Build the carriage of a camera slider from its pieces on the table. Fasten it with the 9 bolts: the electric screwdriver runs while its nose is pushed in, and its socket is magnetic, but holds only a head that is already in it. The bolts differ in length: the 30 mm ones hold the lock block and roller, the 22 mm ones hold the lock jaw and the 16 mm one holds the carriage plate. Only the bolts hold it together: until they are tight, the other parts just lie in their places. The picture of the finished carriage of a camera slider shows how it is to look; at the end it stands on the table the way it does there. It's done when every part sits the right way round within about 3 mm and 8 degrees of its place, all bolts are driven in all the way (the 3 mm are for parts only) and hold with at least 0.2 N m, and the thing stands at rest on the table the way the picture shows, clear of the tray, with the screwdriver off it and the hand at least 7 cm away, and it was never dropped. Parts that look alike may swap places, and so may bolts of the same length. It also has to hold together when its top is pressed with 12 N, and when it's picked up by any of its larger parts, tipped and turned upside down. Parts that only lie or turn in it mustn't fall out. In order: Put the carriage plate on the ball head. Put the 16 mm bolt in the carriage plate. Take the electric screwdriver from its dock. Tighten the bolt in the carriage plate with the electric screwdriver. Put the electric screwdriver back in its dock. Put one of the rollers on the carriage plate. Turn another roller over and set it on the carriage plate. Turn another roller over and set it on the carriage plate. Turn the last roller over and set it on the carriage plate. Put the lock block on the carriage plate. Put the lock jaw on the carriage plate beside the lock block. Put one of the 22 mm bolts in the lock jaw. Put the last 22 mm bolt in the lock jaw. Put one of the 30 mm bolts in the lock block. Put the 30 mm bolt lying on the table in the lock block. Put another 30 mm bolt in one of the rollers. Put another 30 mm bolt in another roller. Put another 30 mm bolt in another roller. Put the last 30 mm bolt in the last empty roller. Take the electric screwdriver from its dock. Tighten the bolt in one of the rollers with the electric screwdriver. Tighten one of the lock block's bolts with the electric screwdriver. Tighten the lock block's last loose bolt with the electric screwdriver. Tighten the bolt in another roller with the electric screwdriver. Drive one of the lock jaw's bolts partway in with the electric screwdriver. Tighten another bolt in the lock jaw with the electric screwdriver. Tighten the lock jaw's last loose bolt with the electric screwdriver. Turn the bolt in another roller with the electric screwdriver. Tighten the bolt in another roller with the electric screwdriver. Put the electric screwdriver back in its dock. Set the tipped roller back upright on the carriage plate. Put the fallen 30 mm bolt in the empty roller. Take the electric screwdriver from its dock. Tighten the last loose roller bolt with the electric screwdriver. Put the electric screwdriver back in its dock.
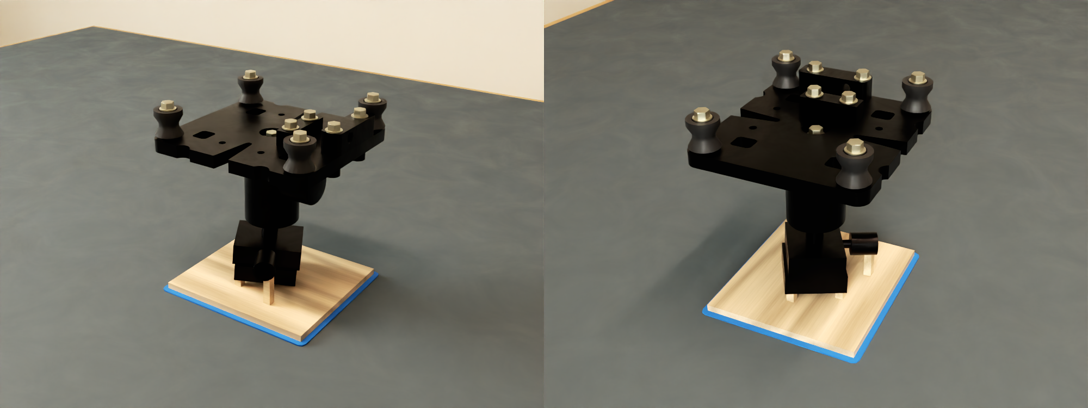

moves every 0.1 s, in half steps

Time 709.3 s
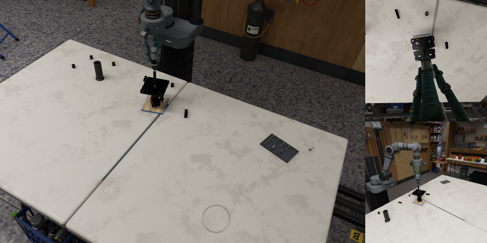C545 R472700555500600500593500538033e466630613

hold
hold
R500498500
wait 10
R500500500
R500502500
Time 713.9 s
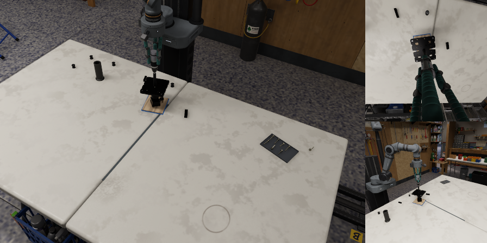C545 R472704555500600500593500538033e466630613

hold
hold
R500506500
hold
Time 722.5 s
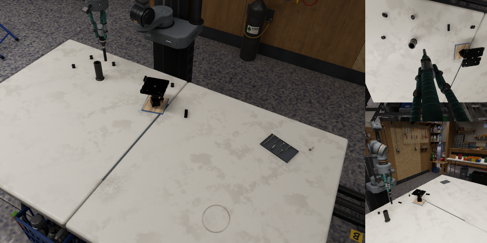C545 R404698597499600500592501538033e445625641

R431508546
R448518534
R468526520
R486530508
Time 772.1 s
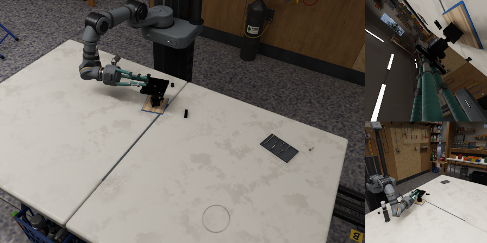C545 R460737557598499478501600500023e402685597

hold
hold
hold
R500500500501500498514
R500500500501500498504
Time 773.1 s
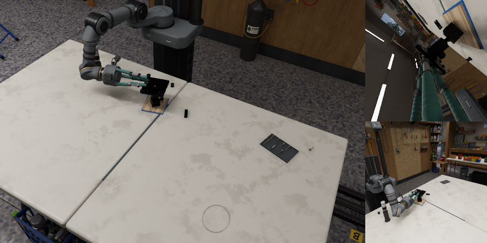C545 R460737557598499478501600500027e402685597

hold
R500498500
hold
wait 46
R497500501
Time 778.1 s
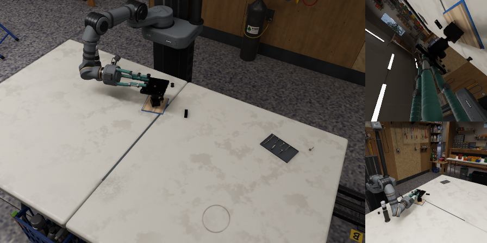C545 R460736557598499478501600500033e402685597

R483496504
R471488505
R471476505501500503500
R482470505502500508500
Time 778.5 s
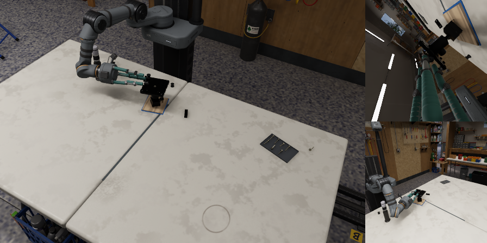C545 R456734558598500478500600500033e400683599

R496478502505500522500
R506490499508500536500
R513496499509500546500
R515496498511498550500
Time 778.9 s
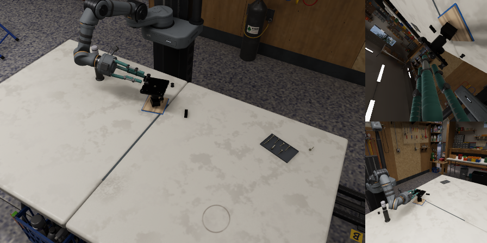C545 R456731558594524478477597505033e405665603

R514496497511498550500
R512496496511500550500
R513496499511500550500
R514496500511498550500
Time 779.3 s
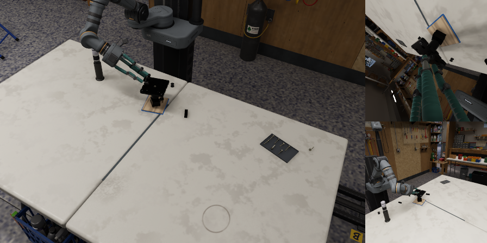C545 R459730558579558481443581513033e419646609

R513496499511498550500
R511496497511500550500
R511494497511500550500
R511492497511500550500
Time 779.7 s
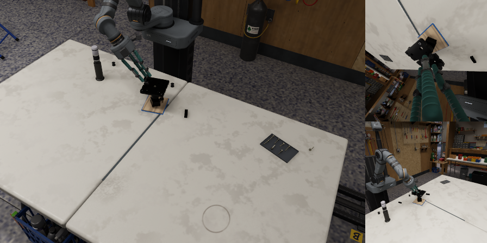C545 R461729557553584487418554518033e436635614

R510494495511500550500
R509496496512498548500
R508496498512498548500
R508494498512500545500
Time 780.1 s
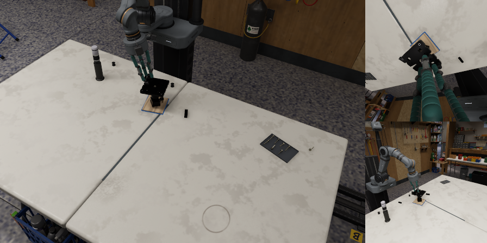C545 R463727556520598495404521521033e452632614

R507498500508500536500
R504504500507500526500
R499516502
R499522502501500506500
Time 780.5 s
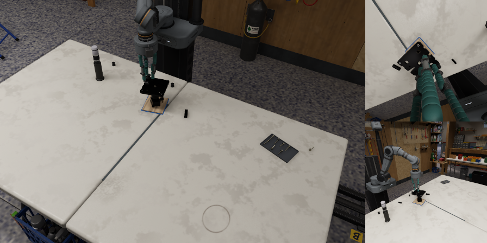C545 R464728556501600499402501521033e460632611

R498516503
R501506503
hold
hold
hold
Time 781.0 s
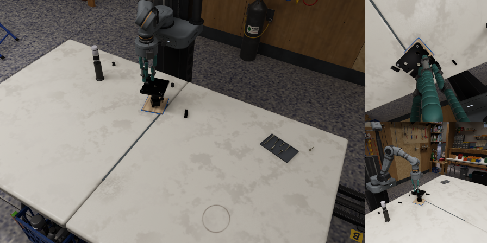C545 R464730556500600499402500521033e460632611

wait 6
R500502500
R500512500503502499500
R498522499
R499524497
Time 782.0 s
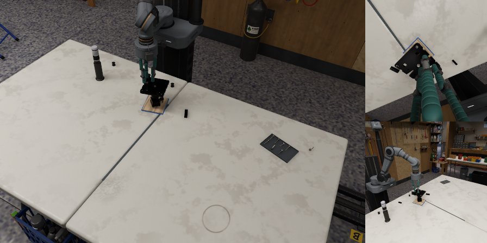C545 R464733556500600500402500522033e460633609

R500522500
R500520500
R500520500
hold
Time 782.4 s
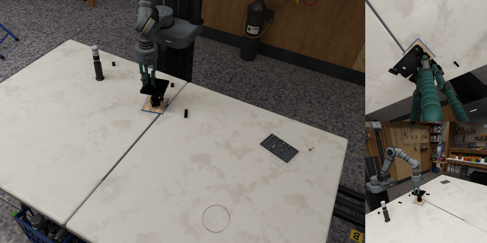C545 R464737556500600500403500522033e460634607

hold
R499500502
R499500502500500500467
R500500500
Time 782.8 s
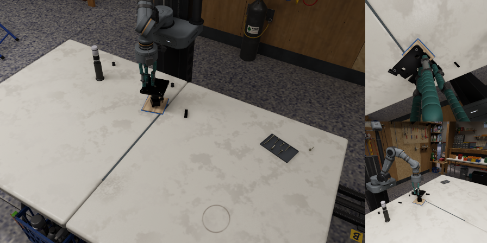C545 R464738556500600500403500522033e460634607

hold
hold
hold
hold
hold
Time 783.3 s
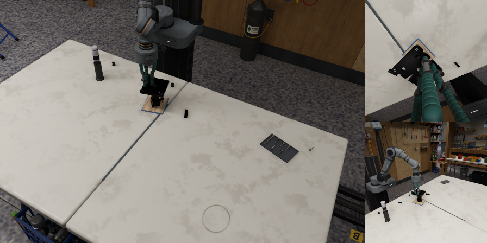C545 R464738556500600500403500522020e460634607

hold
hold
hold
hold
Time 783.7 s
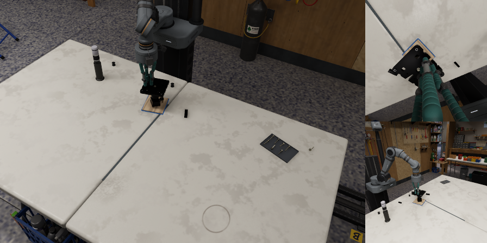C545 R464738556500600500403500522019e460634607

hold
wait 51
R500490500
R502472501501500498500
R501470498499500487500
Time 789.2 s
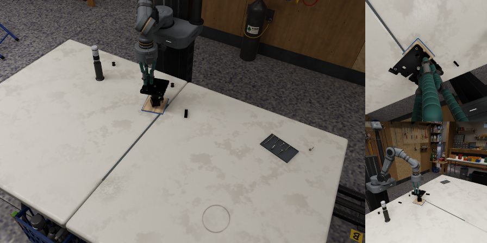C545 R464735556501600500403500522019e460633608

R497480493495500473500
R493492489491500461500
R490496486489500453500
R491498485489500450500
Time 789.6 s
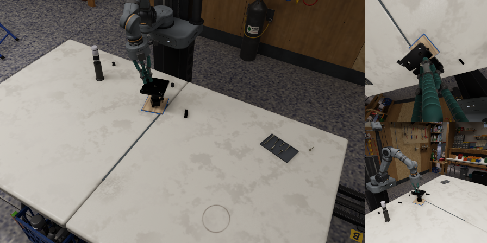C545 R463732555525597496406525521019e450634610

R492498483488500448500
R492498483488500448500
R490496482487502449500
R489496484487502449500
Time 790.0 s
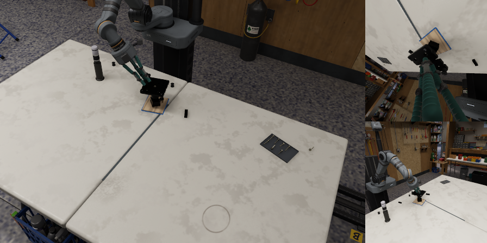C545 R462732551558581489421559518019e433640607

R490496486487500449500
R488496485488500448500
R489494484488502448500
R491494485489502450500
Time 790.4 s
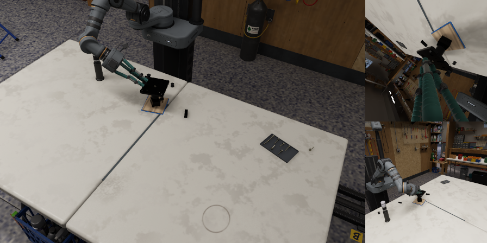C545 R459731548584552483449585511019e418654601

R491494485489502450500
R488496485488500452500
R487498487489500453500
R491504492491502461500
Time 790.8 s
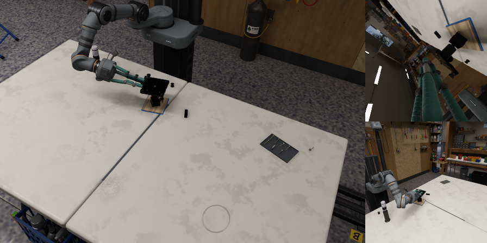C545 R457729545596518481482598504019e407674596

R496514495495502473500
R499522497497500486500
R501528498
R502524501
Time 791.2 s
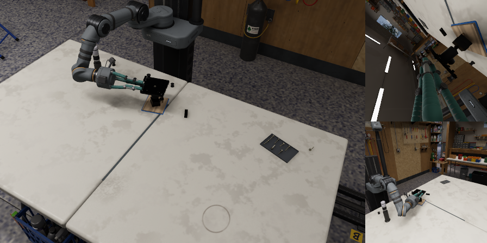C545 R456734544598505480495600501019e405687594

hold
R500502500
hold
hold
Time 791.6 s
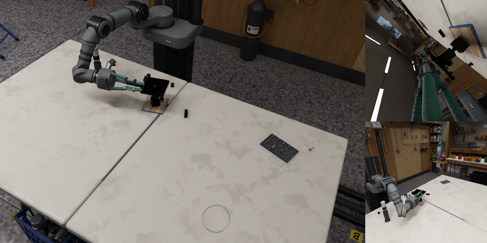C545 R456735544598505480495600501019e405688593

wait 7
R500502500
R500506500
R500506500
R500506500
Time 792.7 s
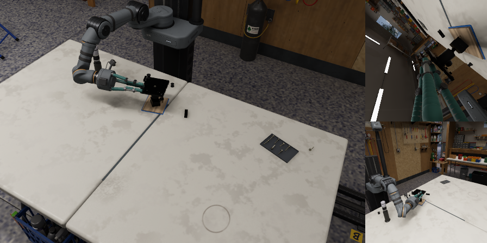C545 R457736544598505480495600501019e405688593

R500504500
R500504500
R500504500499500502500
hold
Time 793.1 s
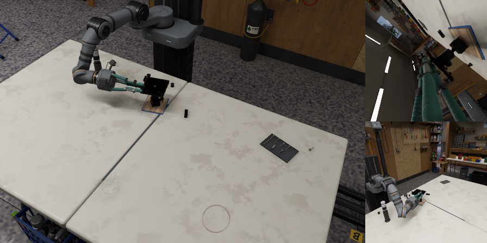C545 R456736544598505480495600500019e405689593

R500500500
R500500500
hold
R500502500
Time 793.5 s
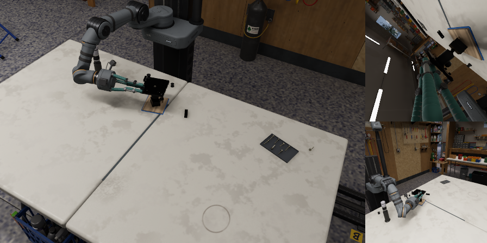C545 R456737544598506480494600500019e405689593

R500502500
R499502502
R500502500
R500504500
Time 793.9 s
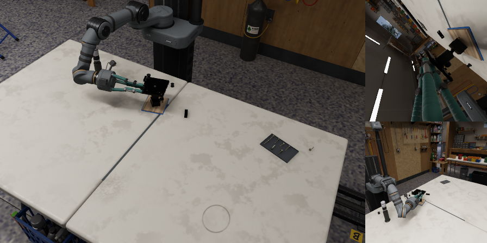C545 R456737545598506480494600500019e405689593

hold
hold
R500502500
hold
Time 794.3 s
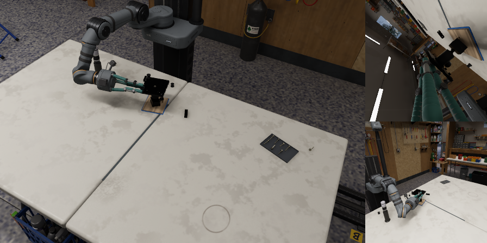C545 R456737545598505480494600500019e405689593

hold
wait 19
R500502500500500500514
R500500500500500500510
R500498500
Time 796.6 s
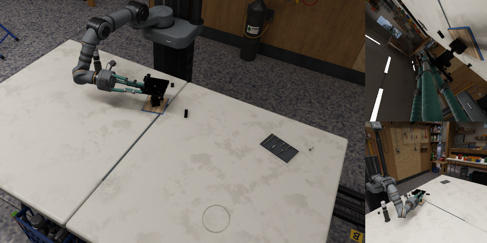C545 R456737544598505480495600500029e405689593

hold
hold
hold
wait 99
R496498502
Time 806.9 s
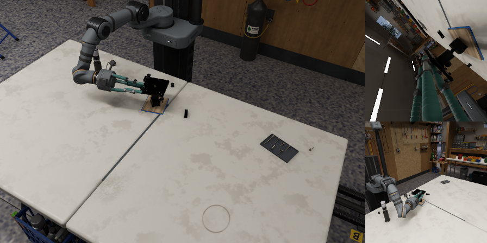C545 R456737545598505480495600500029e405689593

R483494504
R471486505
R471472508501500503500
R488464511499498509504
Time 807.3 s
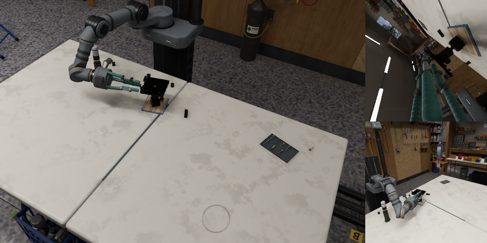C545 R452734546598506480494600500029e402687596

R511464521494496520500
R529472530494494529500
R534474536491492532500
R534476536491490532500
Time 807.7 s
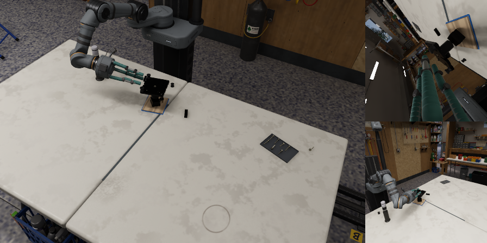C545 R456727551595524482475597495033e407667600

R534476536493492533500
R535476534492492535500
R536476537492490535500
R534480536493490533500
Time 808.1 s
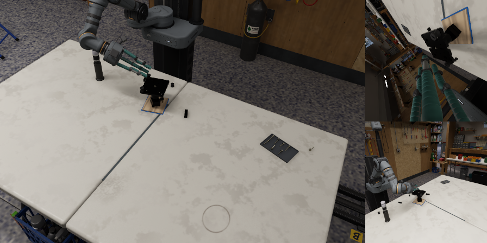C545 R463722559587546484452587488033e418647609

R534486536494490532500
R533492537496490533500
R533500537496490533500
R533508537496488533500
